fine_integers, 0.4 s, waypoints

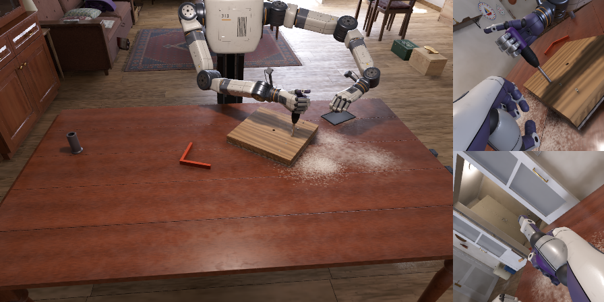R 619 275 232, 0 100 2, 100 0 0, 0, tips 68 94 79, 22 45 81, 5 43 80, -11 38 77, -29 50 80. L 563 407 115, 18 -37 -91, -44 80 -41, 6, tips 17 -32 107, 18 -62 107, 7 -44 75, -10 -40 66, -21 -39 60. Base. Camera 1732 -163 856, -78 6 -62, 8 100 0
61867,27546,23218,-11894,-11952,-12218,0,6761,9430,7935,2169,4509,8082,455,4283,7988,-1108,3770,7692,-2868,4983,7978,56302,40691,11545,-7327,28971,-6327,577,1742,-3214,10652,1785,-6215,10748,657,-4367,7458,-1014,-3990,6628,-2123,-3889,5976,0,0,0

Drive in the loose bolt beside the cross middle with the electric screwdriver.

61805,27613,24257,-11886,-11944,-12201,0,6445,9559,7911,2237,4548,7637,462,4316,7515,-1110,3790,7200,-2868,4901,7885,56291,40714,11540,-7330,28968,-6327,583,1743,-3195,10655,1811,-6273,10792,656,-4372,7473,-1018,-3995,6560,-2122,-3873,6002,0,15,1
